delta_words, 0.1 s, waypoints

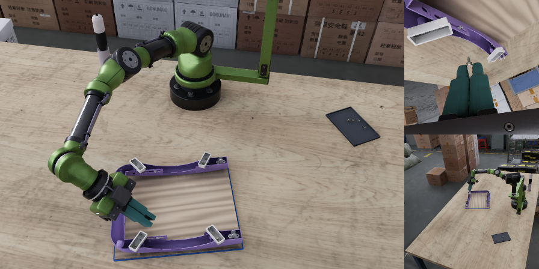R -124 844 564, 70 70 -14, 40 -22 89, 6. Camera 961, 0 71 70, 100 0 0

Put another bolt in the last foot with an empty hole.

R left 19 down 19 near 12 cw 1
